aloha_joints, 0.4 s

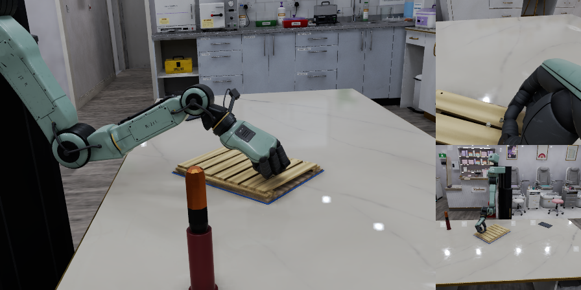R joints -51 20 96 -7 -70 48, 497 532 34, -7 47 -88, 98 19 3, 0, tips 22 49 128, 25 63 130, 8 53 80, -13 50 72. Torso joints 524. Base. Camera 1287 -96 445, -82 48 -32, 52 85 -5
[-0.885, 0.346, 1.677, -0.114, -1.219, 0.842, 0.00, 0.022, 0.049, 0.128, 0.025, 0.063, 0.130, 0.008, 0.053, 0.080, -0.013, 0.050, 0.072, 0.524, 0.000, 0.000, 0.000]

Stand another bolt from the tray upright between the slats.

[-0.902, 0.355, 1.629, -0.131, -1.181, 0.865, 0.00, 0.022, 0.050, 0.128, 0.026, 0.062, 0.129, 0.008, 0.053, 0.081, -0.013, 0.049, 0.072, 0.524, 0.000, 0.000, 0.000]
